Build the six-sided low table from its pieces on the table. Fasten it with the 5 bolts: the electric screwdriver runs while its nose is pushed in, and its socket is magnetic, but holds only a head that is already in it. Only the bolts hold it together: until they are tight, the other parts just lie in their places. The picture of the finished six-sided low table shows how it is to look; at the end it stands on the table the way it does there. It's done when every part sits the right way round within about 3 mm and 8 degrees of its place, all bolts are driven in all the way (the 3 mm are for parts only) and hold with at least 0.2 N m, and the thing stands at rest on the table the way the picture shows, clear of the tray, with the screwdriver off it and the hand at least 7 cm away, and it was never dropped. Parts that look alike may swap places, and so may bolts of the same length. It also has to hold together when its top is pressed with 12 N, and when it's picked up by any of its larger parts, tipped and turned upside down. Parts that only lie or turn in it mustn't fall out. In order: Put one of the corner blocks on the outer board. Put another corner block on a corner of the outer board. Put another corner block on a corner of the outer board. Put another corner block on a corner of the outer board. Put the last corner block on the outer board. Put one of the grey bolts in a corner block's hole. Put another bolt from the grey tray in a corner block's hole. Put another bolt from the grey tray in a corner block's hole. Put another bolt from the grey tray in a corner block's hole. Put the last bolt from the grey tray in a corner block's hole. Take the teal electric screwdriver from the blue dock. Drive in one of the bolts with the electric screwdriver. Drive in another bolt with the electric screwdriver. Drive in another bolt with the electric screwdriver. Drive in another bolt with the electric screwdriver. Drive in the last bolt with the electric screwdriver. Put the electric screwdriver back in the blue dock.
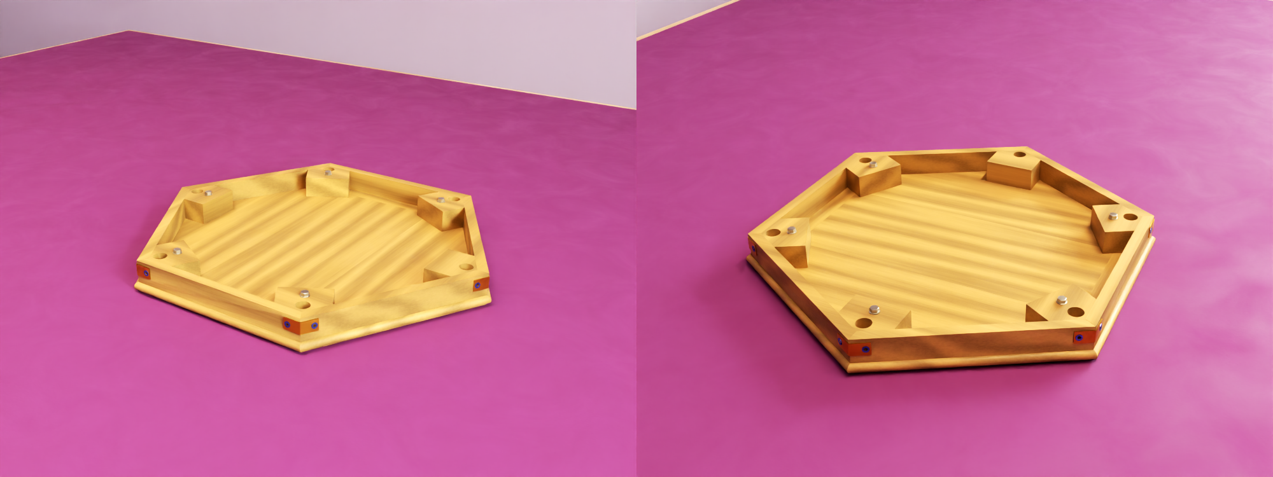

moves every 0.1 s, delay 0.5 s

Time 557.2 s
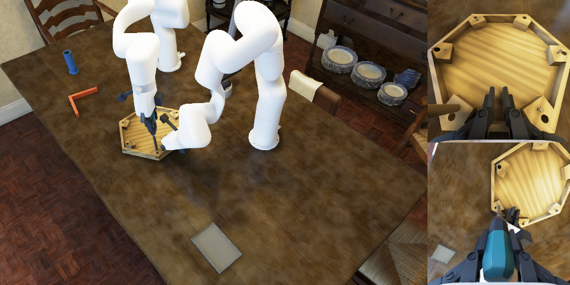C550 R446722460500600499521501598033e441641566 L454764473446567551569500572013e529634475

hold
hold
hold
R500506501
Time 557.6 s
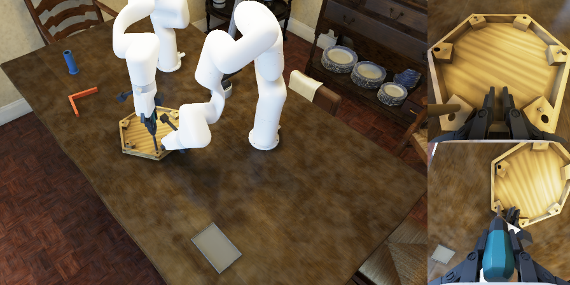C550 R446722460500600499521501598033e441641565 L454764473446567551569500572013e529634475

hold
hold
hold
R500506501
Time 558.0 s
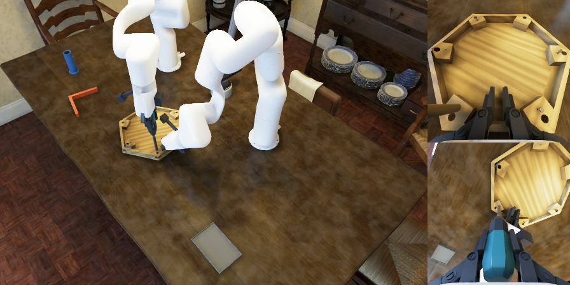C550 R446723460500600499521501598033e441641565 L454764473446567551569500572013e529634475

hold
hold
hold
hold
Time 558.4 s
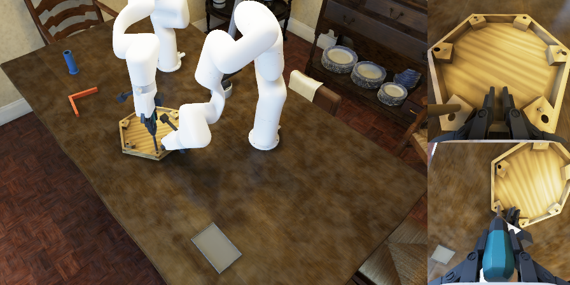C550 R446723460500600499521501598033e441641565 L454764473446567551569500572013e529634475

hold
hold
hold
R500506501
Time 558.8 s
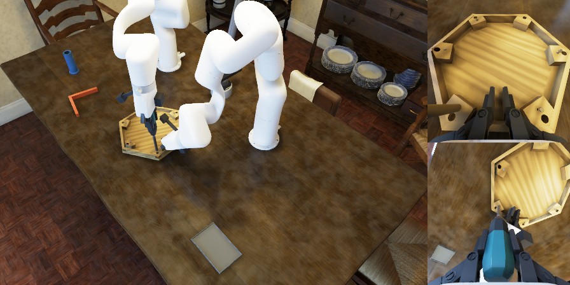C550 R446723460500600499521501598033e441641565 L454764473446567551569500572013e529634475

hold
hold
hold
hold
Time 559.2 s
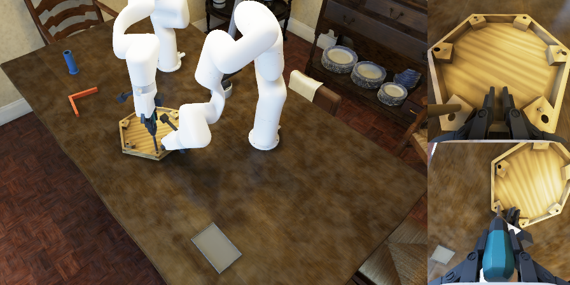C550 R446723460500600499521501598033e441641565 L454764473446567551569500572013e529634475

hold
hold
R500507502
hold
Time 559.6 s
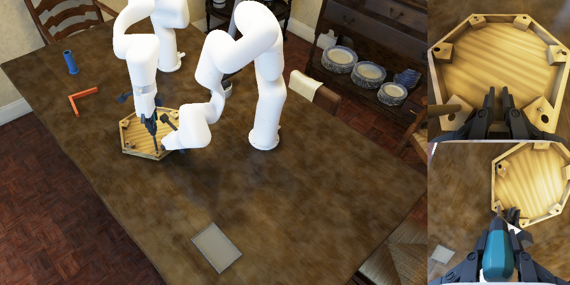C550 R446723460500600499521501598034e441641565 L454764473446567551569500572013e529634475

R500506502
hold
hold
hold
hold
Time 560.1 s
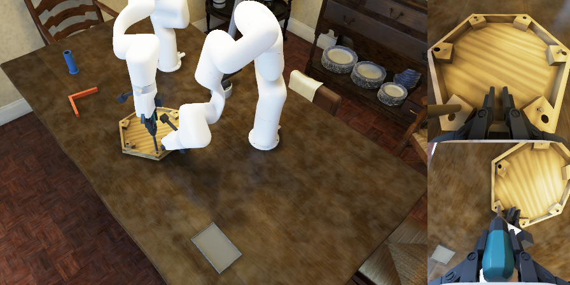C550 R446723460500600498521502598034e441641565 L454764473446567551569500572013e529634475

hold
hold
hold
hold
hold
hold
Re504501498
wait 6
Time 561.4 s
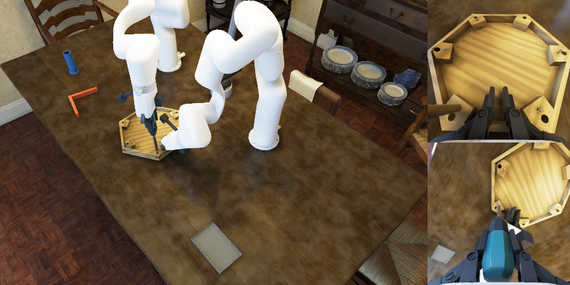C550 R446723460500600498521501598034e442641565 L454764473446567551569500572013e529634475

hold
hold
hold
hold
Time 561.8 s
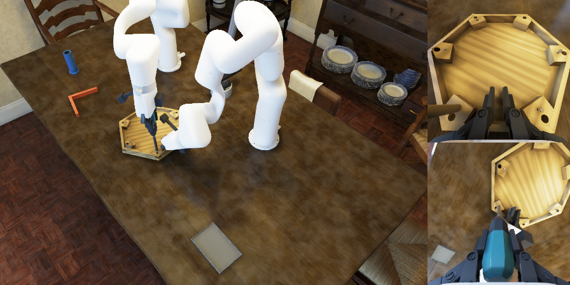C550 R446723460500600498521502598034e442641565 L454764473446567551569500572013e529634475

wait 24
R500499501
R500490502
R499480511502500502500
R498470522502500506500
R502472533502499508500
R508485543505499508500
R520494540505500504500
R533496532502500498500
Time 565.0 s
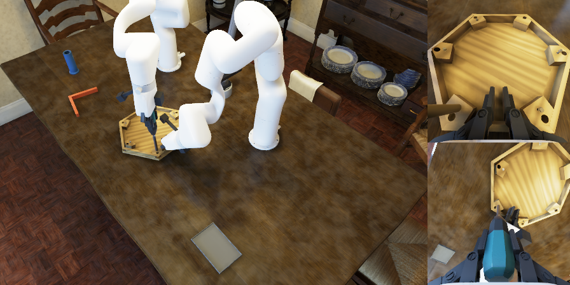C550 R446720462499600500521500598033e442640567 L454764473446567551569500572013e529634475

R543501518499500494500
R543507504496501492500
R532511498496501493500
R516514498497500496500
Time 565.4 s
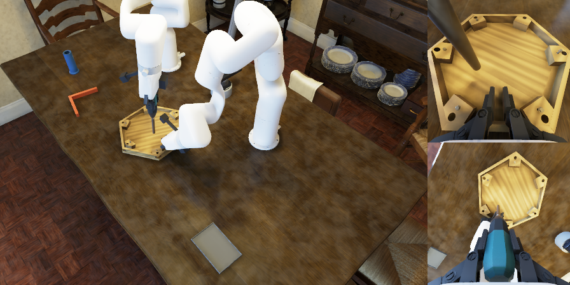C550 R449713477490599504521498598033e445634579 L454764473446567551569500572013e529634475

R504510499
R502505499499500499500
hold
hold
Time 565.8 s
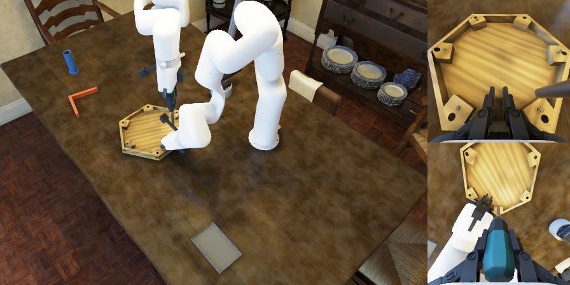C550 R466715481499600501521500598033e447633584 L454764473446567551569500572013e529634475

R499499500
hold
hold
hold
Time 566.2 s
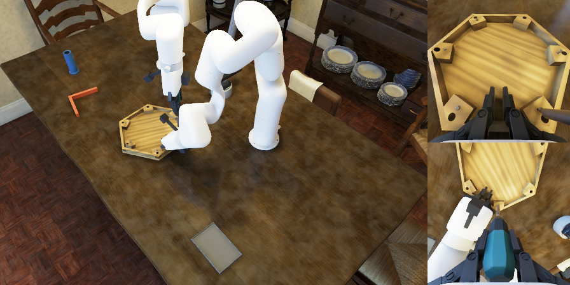C550 R467718481501600499521501598033e447633584 L454764473446567551569500572013e529634475

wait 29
R501500500
R502502501
R502503501
R502503501
R501502500
R501503500
R500502500
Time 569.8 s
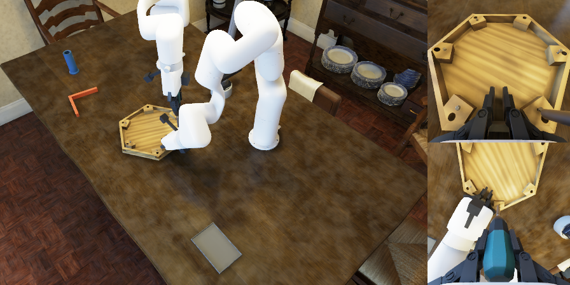C550 R467719481501600499521501598033e447633584 L454764473446567551569500572013e529634475

R500502501
R500503501
R500505501
R500506501
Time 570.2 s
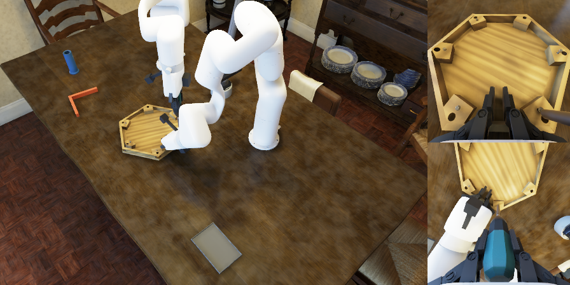C550 R468720481501600499521501598033e447633583 L454764473446567551569500572013e529634475

R500507502
R500507502
hold
R501506503
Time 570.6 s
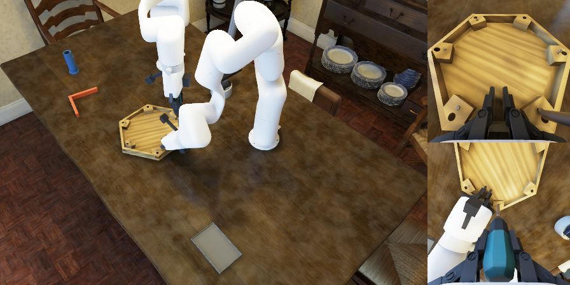C550 R468720481501600499521501598033e447633584 L454764473446567551569500572013e529634475

hold
hold
hold
hold
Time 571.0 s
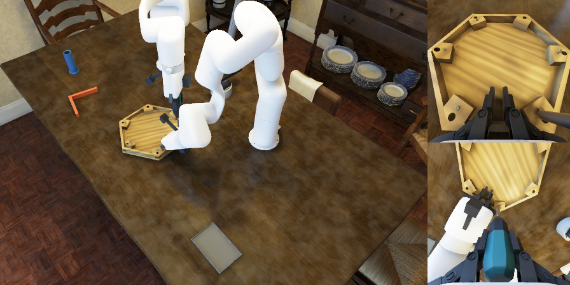C550 R467721481500600497521503598033e447633584 L454764473446567551569500572013e529634475

hold
hold
hold
hold
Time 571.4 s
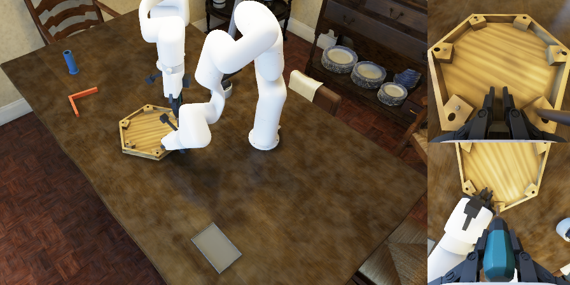C550 R467721481499600498521502598033e447633584 L454764473446567551569500572013e529634475

R502506502
hold
hold
hold
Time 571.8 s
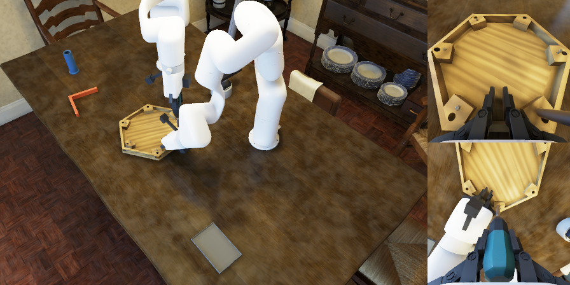C550 R467721481499600498521502598033e447633584 L454764473446567551569500572013e529634475

hold
hold
hold
hold
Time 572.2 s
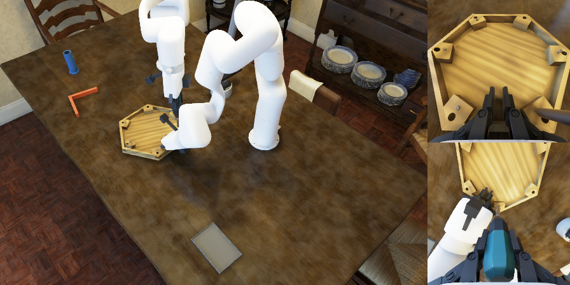C550 R467721481499600498521502598033e447633584 L454764473446567551569500572013e529634475

hold
hold
hold
hold
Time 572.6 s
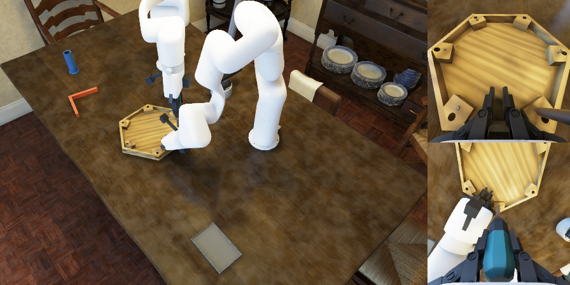C550 R467721481499600498521502598033e447633584 L454764473446567551569500572013e529634475

hold
hold
hold
hold
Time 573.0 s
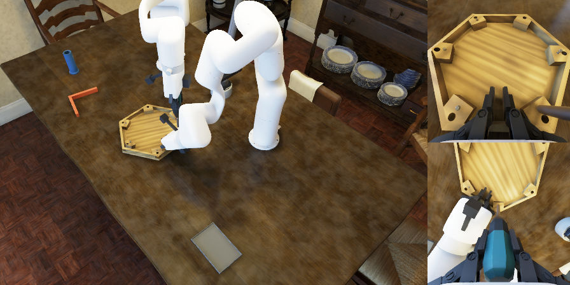C550 R468721482500600500521500598033e447633583 L454764473446567551569500572013e529634475

R500505501
hold
hold
hold
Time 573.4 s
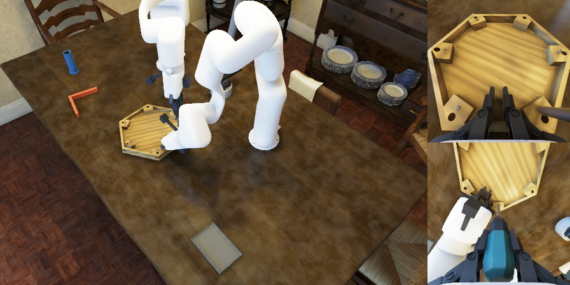C550 R468721481500600499521501598033e447633583 L454764473446567551569500572013e529634475

R500505501
hold
hold
hold
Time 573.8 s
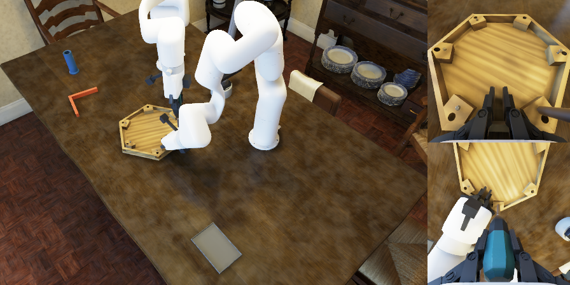C550 R468721481500600499521501598033e447633583 L454764473446567551569500572013e529634475

hold
hold
hold
hold
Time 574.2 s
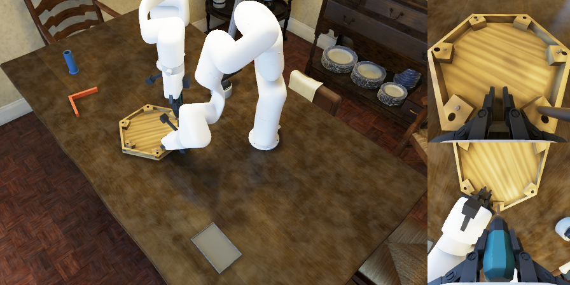C550 R468722481500600499521501598033e447633583 L454764473446567551569500572013e529634475

hold
R500505501
hold
hold
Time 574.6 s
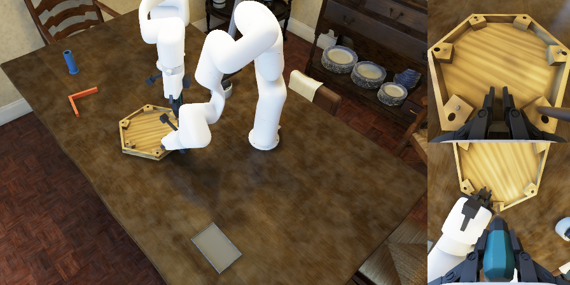C550 R468722481500600499521501598033e447633583 L454764473446567551569500572013e529634475

hold
R500505501
R501505501
hold
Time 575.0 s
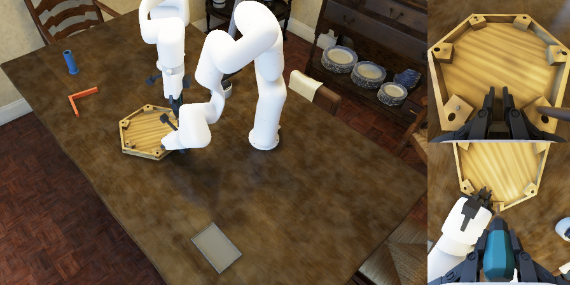C550 R468722481500600499521501598033e447633583 L454764473446567551569500572013e529634475

hold
R501505501
R501505502
hold
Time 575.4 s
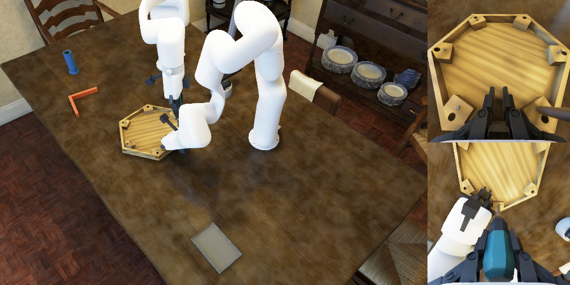C550 R468722481500600499521501598033e447633583 L454764473446567551569500572013e529634475

R500505502
hold
hold
hold
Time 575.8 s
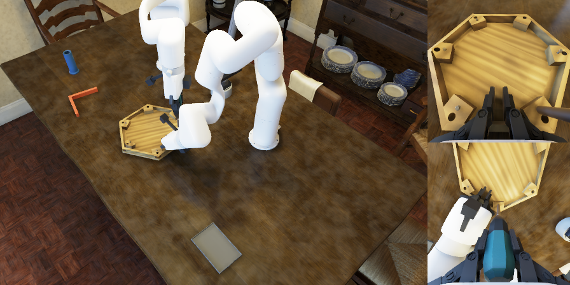C550 R468722481500600499521501598033e447633583 L454764473446567551569500572013e529634475

R499505501
hold
hold
R500505500
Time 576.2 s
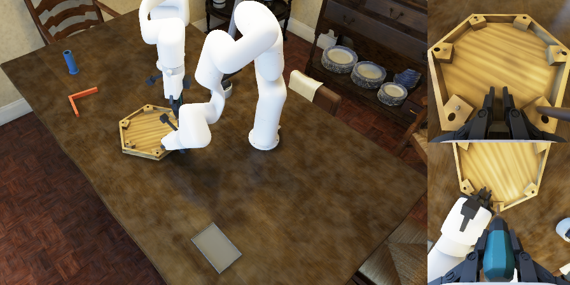C550 R468722481500600498521501598033e447633583 L454764473446567551569500572013e529634475

hold
R501505500
R501505501
R501505502
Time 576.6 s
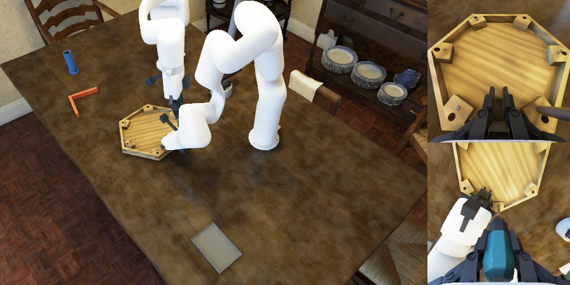C550 R468723481501600499521501598033e447633583 L454764473446567551569500572013e529634475

hold
hold
hold
hold
